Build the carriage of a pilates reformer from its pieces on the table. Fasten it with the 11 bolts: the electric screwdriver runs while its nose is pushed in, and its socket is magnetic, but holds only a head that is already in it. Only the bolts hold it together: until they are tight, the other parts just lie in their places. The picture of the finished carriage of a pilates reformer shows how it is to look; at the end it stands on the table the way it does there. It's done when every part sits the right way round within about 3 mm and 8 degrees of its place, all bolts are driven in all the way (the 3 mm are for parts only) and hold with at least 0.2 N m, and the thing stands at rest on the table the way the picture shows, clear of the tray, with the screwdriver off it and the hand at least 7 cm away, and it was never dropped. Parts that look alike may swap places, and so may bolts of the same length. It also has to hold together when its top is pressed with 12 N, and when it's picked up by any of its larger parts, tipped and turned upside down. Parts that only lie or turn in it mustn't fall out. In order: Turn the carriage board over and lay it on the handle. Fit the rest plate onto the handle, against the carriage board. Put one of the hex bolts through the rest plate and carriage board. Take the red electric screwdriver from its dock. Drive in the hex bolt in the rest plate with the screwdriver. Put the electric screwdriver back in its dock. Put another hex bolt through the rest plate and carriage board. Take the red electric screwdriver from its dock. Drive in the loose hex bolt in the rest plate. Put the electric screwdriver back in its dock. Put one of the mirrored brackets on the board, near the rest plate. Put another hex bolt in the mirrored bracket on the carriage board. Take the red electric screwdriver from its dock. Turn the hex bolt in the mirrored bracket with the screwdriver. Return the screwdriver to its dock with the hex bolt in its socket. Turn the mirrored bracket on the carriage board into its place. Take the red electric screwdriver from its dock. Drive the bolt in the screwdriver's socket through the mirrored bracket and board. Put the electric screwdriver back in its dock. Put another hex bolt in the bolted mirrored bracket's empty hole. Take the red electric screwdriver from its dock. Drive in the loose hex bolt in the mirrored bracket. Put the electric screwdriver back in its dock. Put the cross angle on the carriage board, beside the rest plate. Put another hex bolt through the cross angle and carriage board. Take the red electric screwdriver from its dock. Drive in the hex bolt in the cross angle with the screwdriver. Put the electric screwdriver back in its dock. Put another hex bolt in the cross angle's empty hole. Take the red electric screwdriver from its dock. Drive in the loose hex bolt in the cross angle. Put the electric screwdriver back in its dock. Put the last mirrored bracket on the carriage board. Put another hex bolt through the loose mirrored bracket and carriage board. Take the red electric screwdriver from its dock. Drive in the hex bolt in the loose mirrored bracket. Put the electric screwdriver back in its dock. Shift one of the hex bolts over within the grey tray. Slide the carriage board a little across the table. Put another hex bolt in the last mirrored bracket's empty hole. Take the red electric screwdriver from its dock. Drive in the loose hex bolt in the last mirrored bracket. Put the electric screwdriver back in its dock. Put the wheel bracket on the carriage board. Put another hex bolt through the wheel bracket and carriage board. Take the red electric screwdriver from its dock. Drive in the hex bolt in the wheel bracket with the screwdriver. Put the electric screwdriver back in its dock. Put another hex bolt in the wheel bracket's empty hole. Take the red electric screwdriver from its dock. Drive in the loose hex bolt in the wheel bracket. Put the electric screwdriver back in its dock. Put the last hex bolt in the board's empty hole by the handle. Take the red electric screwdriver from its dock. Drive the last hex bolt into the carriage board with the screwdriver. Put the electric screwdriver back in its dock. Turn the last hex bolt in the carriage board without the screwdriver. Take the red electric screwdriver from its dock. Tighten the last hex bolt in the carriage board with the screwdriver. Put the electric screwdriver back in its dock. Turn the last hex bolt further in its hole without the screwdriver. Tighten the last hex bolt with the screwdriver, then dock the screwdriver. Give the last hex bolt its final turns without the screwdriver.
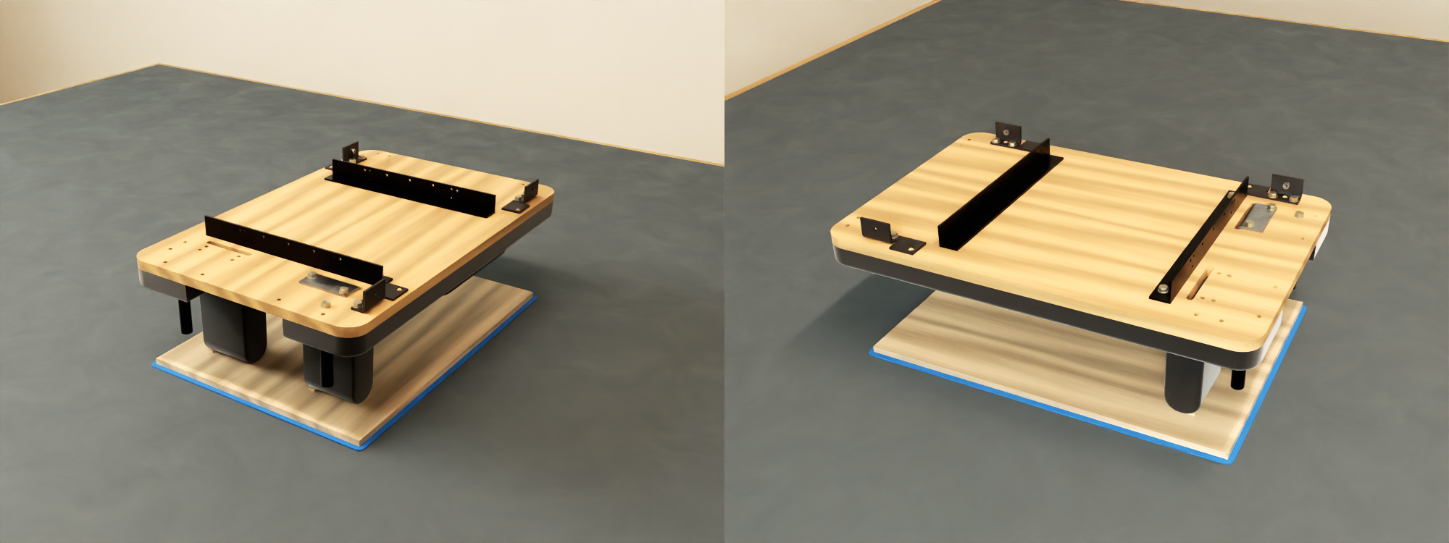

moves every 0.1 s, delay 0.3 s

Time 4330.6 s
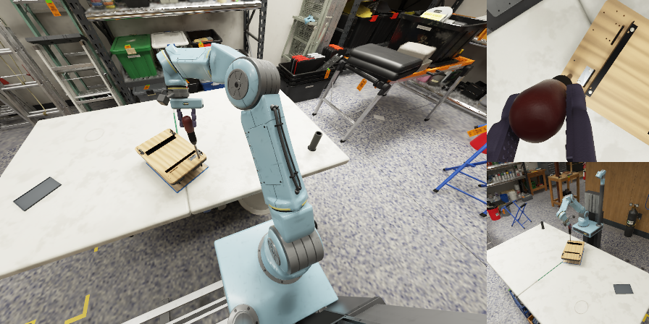C552 R448595368501587451400499496035e507542338

hold
hold
hold
hold
hold
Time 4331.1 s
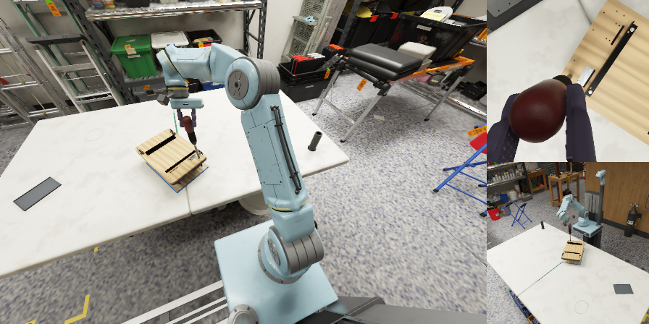C552 R448595368501587451400499496035e507542338

R500501501499506499500
R499500502499513499500
R499500502499516500500
R500500502499517500500
R500500502499517500500
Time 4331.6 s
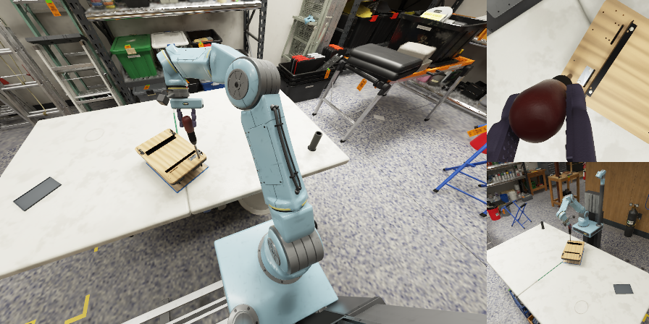C552 R447595368499587451400499500035e507542338

R499500502499518499500
R499500502500518499500
R500500502500517500500
R501500502499517500500
R500500503499517500500
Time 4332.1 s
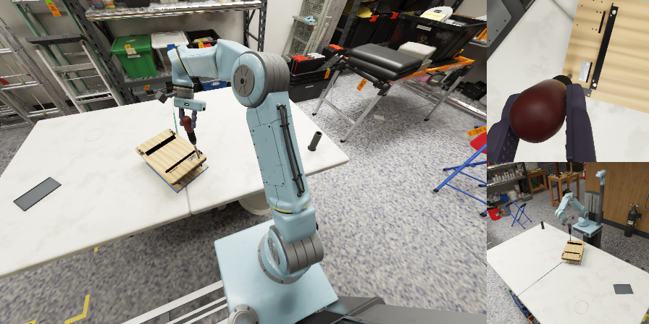C552 R447595369484587453405499532035e511538335

R500500502499517500500
R500500502499516500500
R500500501499511500500
hold
hold
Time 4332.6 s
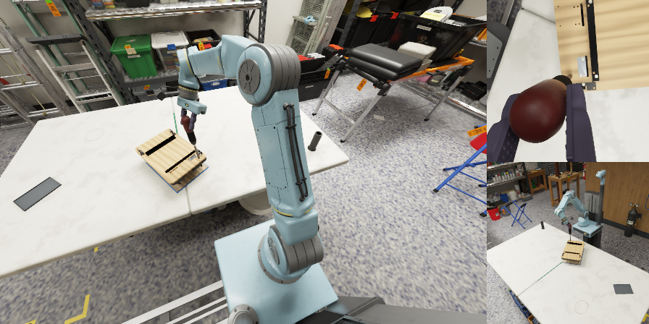C552 R447595371469587461421499561035e514533330

hold
hold
hold
hold
hold
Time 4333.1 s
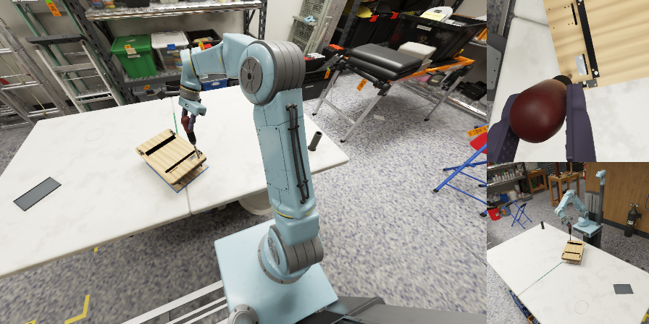C552 R447595371466587464427499568035e515532328

hold
hold
hold
hold
hold
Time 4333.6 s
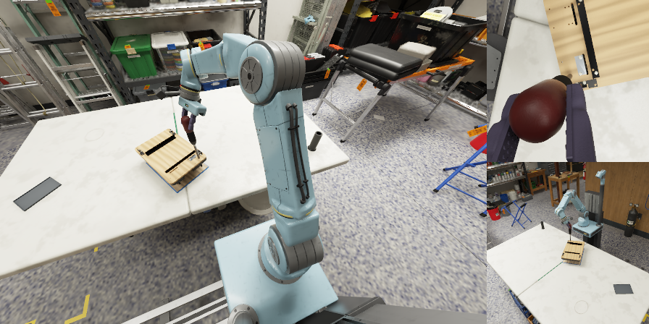C552 R447595371466587464427500568035e515532328

hold
hold
hold
hold
hold
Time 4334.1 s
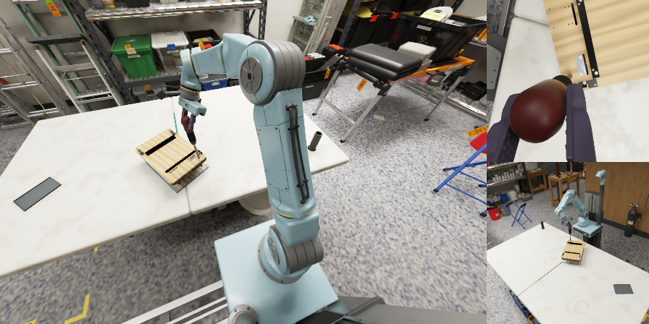C552 R447595371466587464427500568035e515532328

hold
hold
hold
hold
hold
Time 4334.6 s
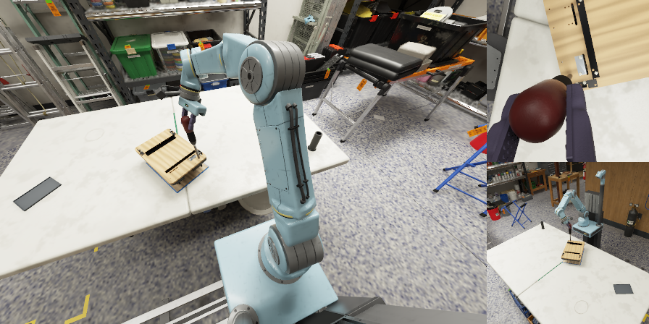C552 R447595371466587464427500568035e515532328

hold
hold
hold
hold
R500500500500503500500
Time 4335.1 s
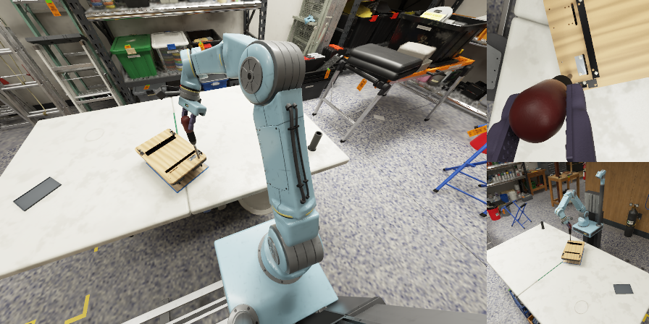C552 R447595371466587464427500568035e515532328

R501500501500510500500
R501500502499515500500
R501500503499517500500
R501500502500517500500e507493490
R502500501500517500500
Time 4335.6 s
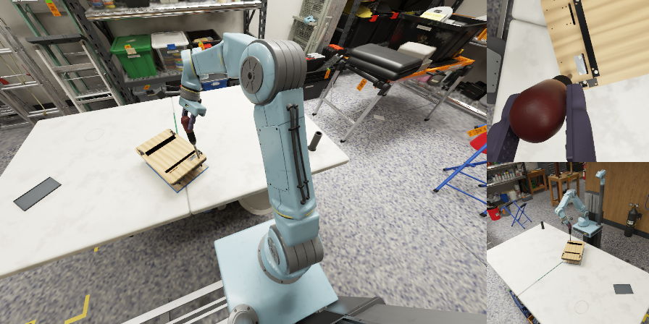C552 R447595371464587467432499573035e515531327

R502499502499517501500
R502499502499517500500
R502499501500517500500
R502499501500517500500
R502499502500517500500
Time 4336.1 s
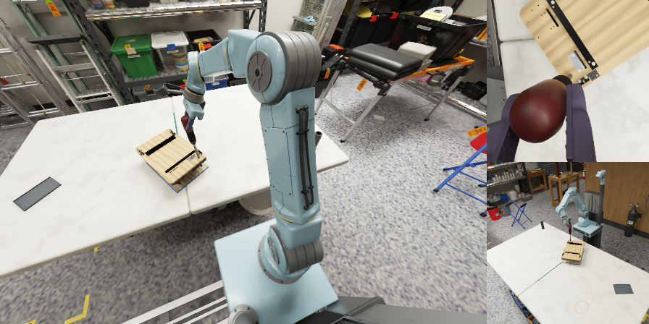C552 R448595373454587480459500591035e518527321

R502499502500517500500
R502499501500514501500
hold
hold
hold
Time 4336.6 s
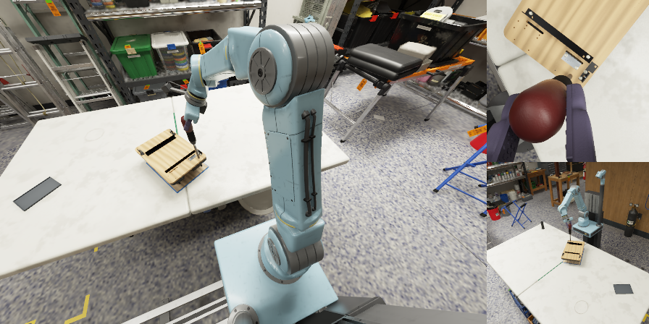C552 R449595374451587496491500600035e518523313

hold
hold
hold
hold
hold
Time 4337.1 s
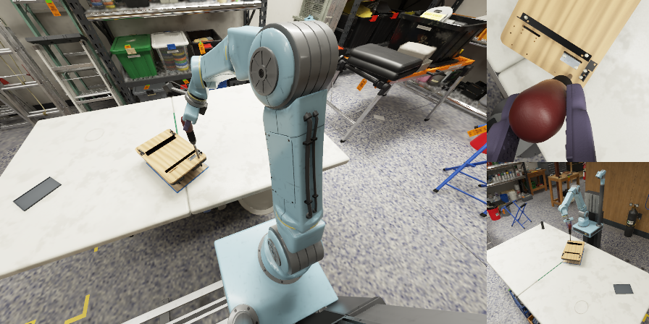C552 R449595374450587499496500600035e518523312

hold
hold
hold
hold
hold
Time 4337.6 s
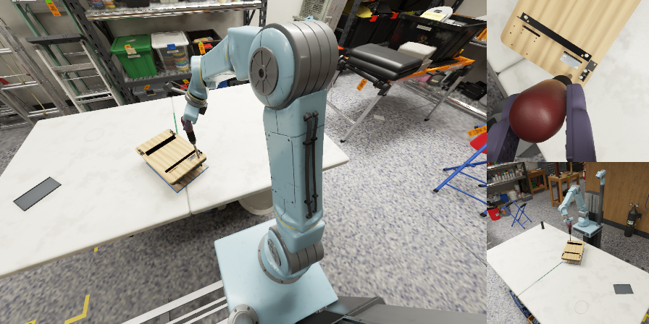C552 R449595374450587498496500600035e518523312

hold
R500499500500502501500
R501499500500508501500
R502499500500513501500
R502499500500516501500
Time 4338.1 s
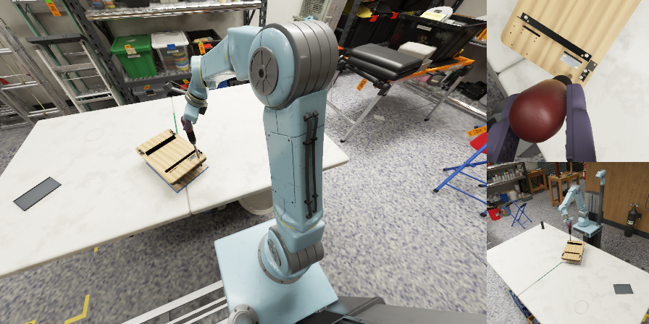C552 R449595374450587498496500600035e518523312

R502500501499518501500
R502500501499518501500
R502500500500517501500
R502500500500516501500
R503500500500517501500
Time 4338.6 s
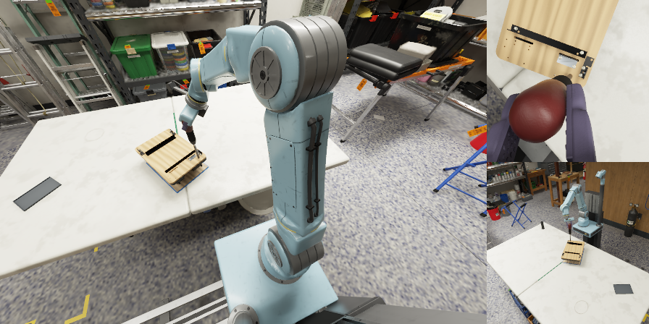C552 R450595374451587510520500598035e518521307

R503500500500517501500
R502499499500517501500
R501500499500517500500
R501500498500516500500
R501499498500510501500
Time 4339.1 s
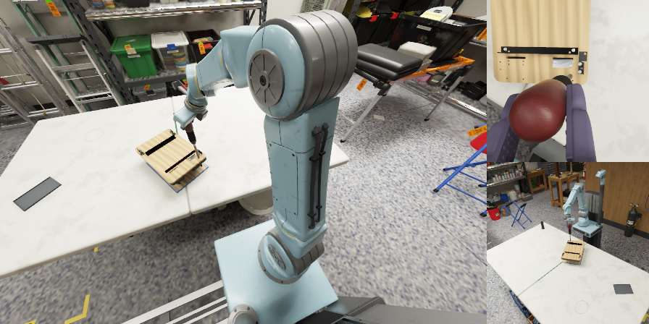C552 R452595374457586525550500586035e517519300

R500499499
hold
hold
hold
hold
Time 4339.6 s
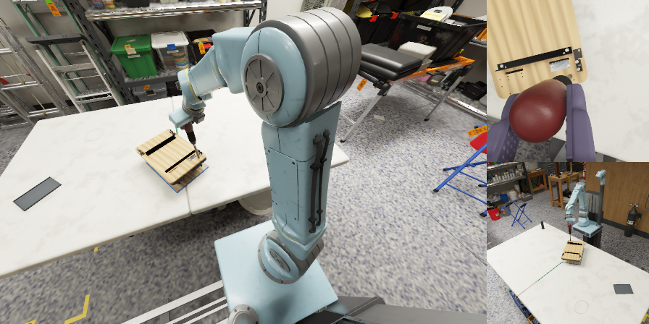C552 R453595374463586534568500573035e516518296

hold
hold
hold
hold
hold
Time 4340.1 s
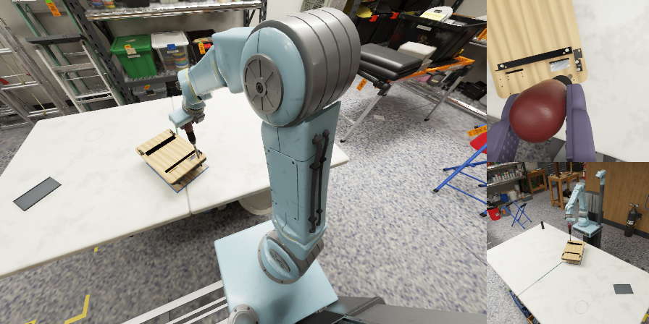C552 R453595374463587534568500574035e516518296

hold
hold
hold
hold
hold
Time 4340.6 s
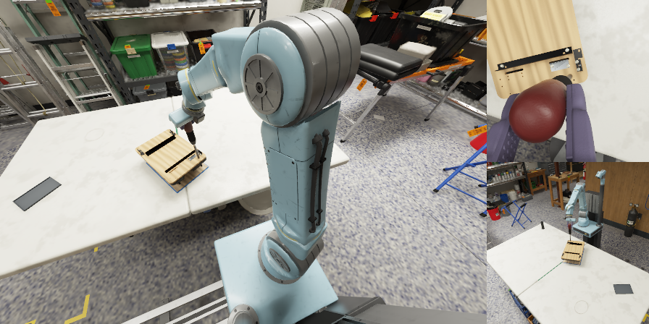C552 R453595374463587534568500574035e516518297

hold
hold
hold
hold
hold
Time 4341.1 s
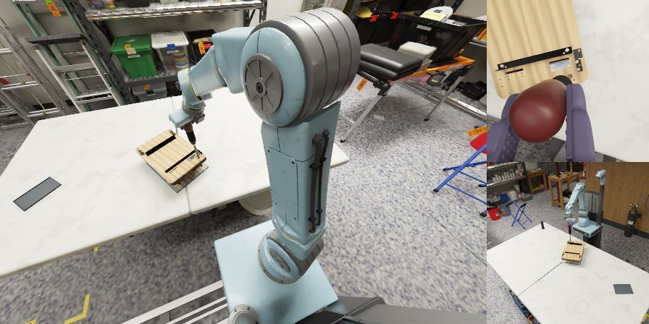C552 R453595374463587534568500574035e516518297

hold
hold
hold
hold
hold
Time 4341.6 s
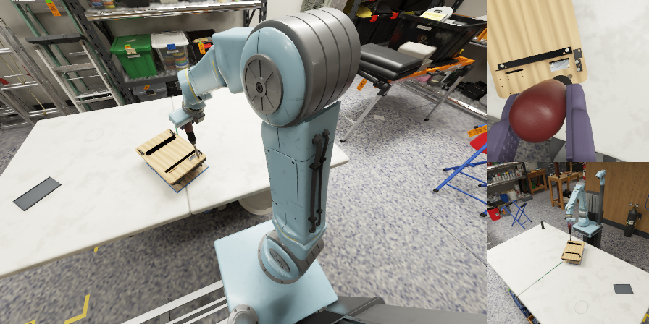C552 R453595374463587534568500574035e516518297

hold
hold
hold
hold
hold
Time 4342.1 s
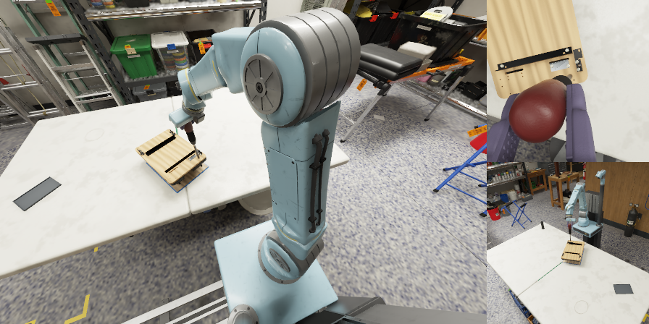C552 R453595374463587534568500574035e516518297

hold
hold
hold
hold
hold
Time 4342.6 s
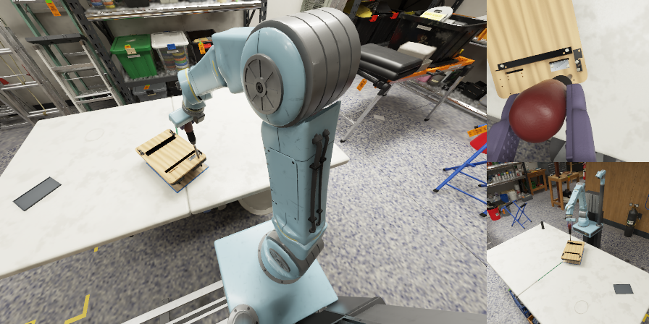C552 R453595374463587534568500574035e516518297

hold
hold
hold
hold
hold
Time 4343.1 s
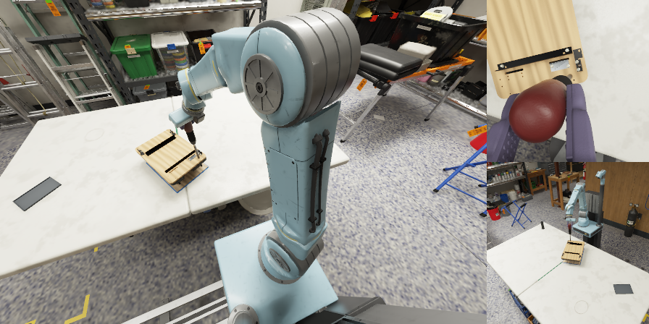C552 R453595374463587534568500574035e516518297

hold
hold
hold
R499498499500498501500
R499498499500497501500
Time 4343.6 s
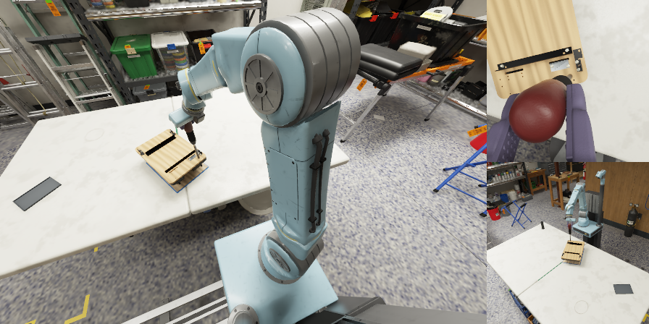C552 R453595374463587534568500574035e516518297

R499496500499497501500
R499495500499497501500
R499495500
R500497500
R500497500
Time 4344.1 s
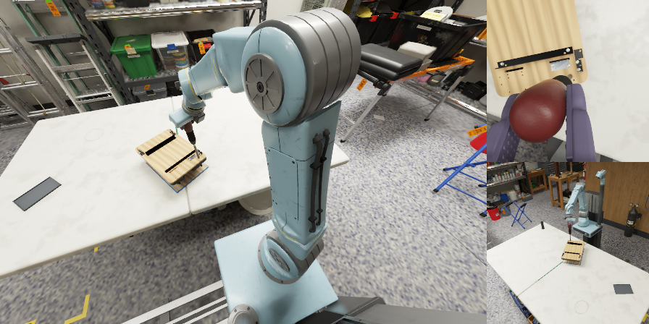C552 R452595374463587533565499576035e516518297

hold
hold
hold
hold
hold
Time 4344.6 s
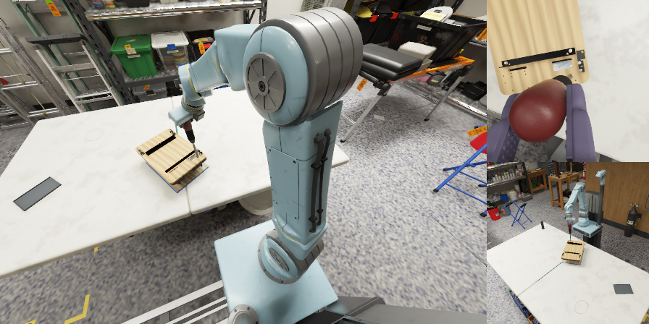C552 R452593374461587532564500577035e516518297

hold
hold
hold
hold
hold
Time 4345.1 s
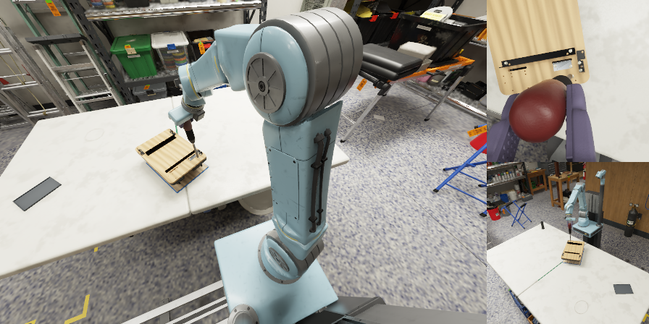C552 R452593374461587532564500577035e516518297

hold
hold
hold
hold
hold
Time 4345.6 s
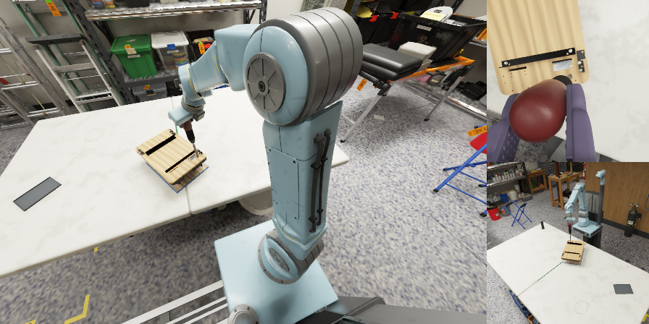C552 R452593374461587532564500577035e516518297

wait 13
R500498501500497500500
R499498501500492500500
R497498502500485500500
R496498502500479500500
R495498502500472500500
R493498500500468501500
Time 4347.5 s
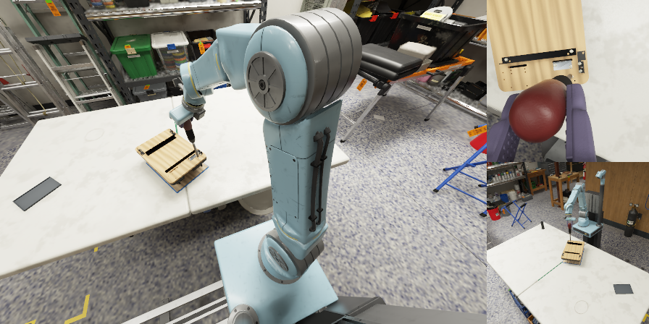C552 R452593374459587529557500582035e517518298

R493498500500465501500
R494497499499464500500
R494497499499463500500
R493498498500463500500
R494498497500463500500e496517532
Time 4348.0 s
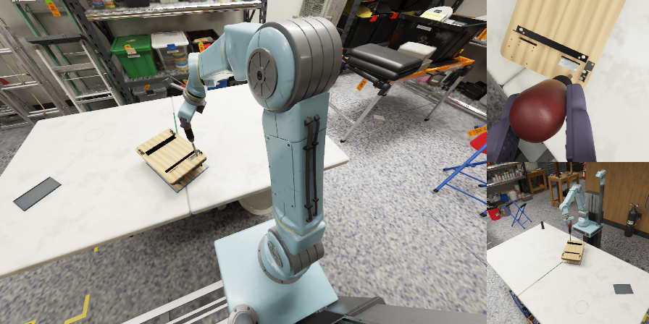C552 R448592374450587502504500600035e517521308

R495499496500463500500
R496500495500463500500
R496499494500463500500
R497499494500463500500
R499501494500464499500
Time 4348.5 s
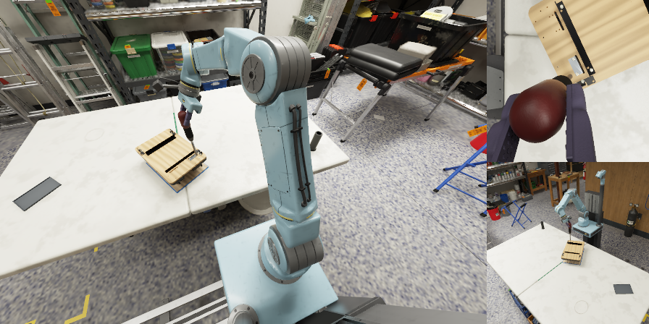C552 R445591373461587469438500579035e515530324

R499501493500464499500
R500500493500463500500
R500499493499463500500
R501499493500464499500
R502500494500463499500
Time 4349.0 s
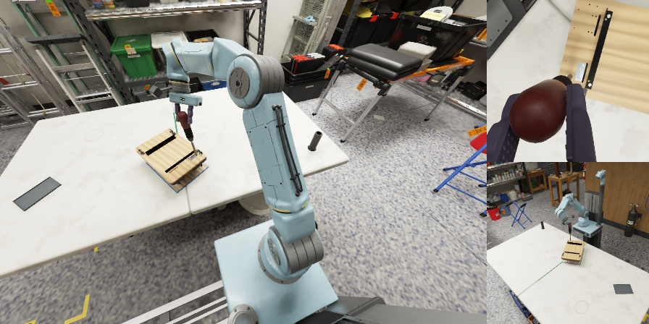C552 R445591370490587451402500520035e508540336

R503500495500463499500
R503500496500463500500
R504500496500463500500
R505499497501463499500
R506499498501463499500
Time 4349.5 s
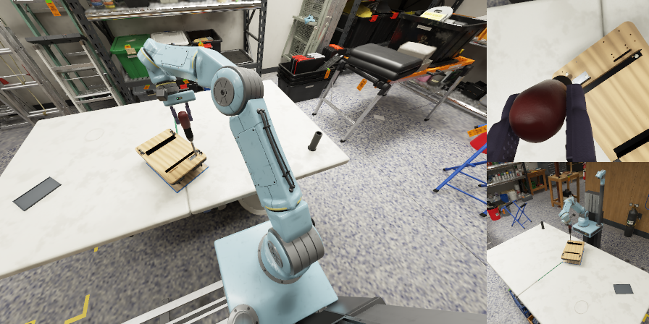C552 R446591367523587456412500453035e499546339

R506499498500463500500
R507499500500463500500e505489490
R506498500500463500500
R506499502500463500500
R505499502501467500500
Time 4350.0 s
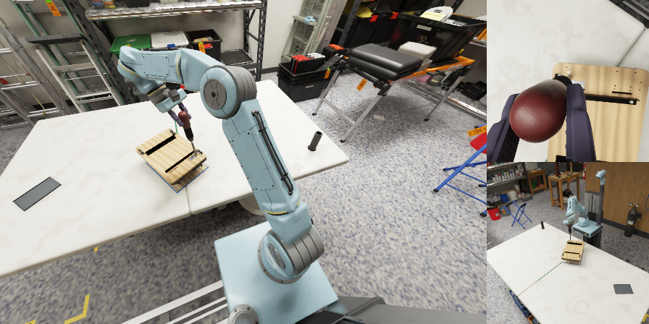C552 R449591366546587481463500407035e494544333

R504499502501471500500
R503498501500478500500
R501498501500485500500
R501499501500491500500
hold
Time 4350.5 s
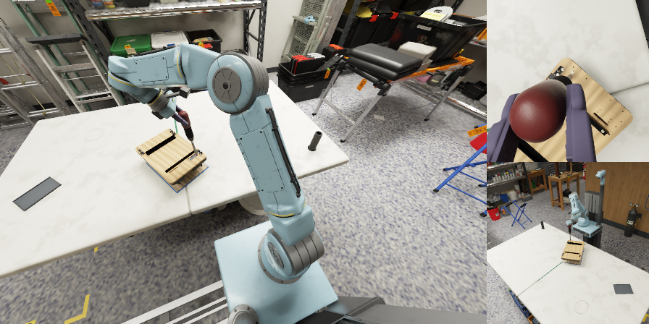C552 R452591367549586512525500403035e500537328

hold
hold
hold
hold
hold
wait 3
